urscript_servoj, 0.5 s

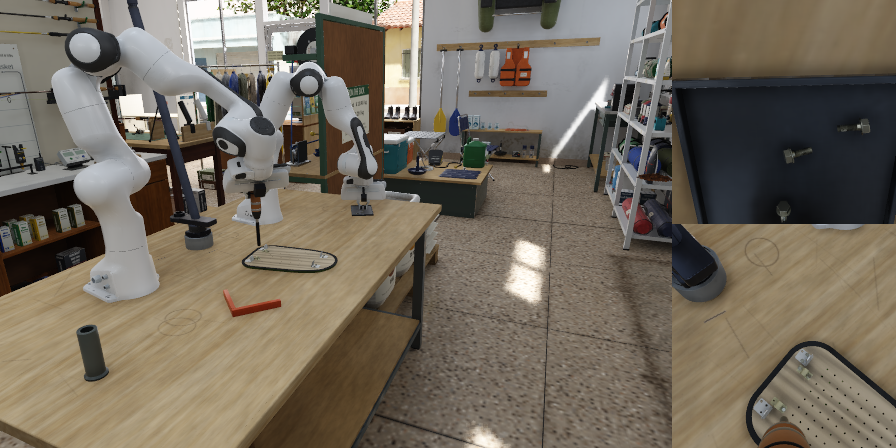R joints 18 -16 21 151 47 61 51, 302 -50 238, -42 39 -82, 68 74 0, 33. L joints -3 28 -27 143 47 17 41, 402 630 21, 0 0 -100, -92 -40 0, 8. Camera 1134 -1221 605, -40 86 -32, 91 42 -2
servoj([0.3135, -0.2707, 0.3703, 2.6302, 0.8242, 1.0591, 0.8822]) # right
rq_move(151) # right
servoj([-0.0460, 0.4826, -0.4696, 2.5026, 0.8123, 0.2950, 0.7204]) # left
rq_move(229) # left

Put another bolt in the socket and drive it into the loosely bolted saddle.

servoj([0.3131, -0.2721, 0.3697, 2.6294, 0.8231, 1.0613, 0.8833]) # right
rq_move(182) # right
servoj([-0.0633, 0.4966, -0.4485, 2.4955, 0.8329, 0.2845, 0.7043]) # left
rq_move(226) # left
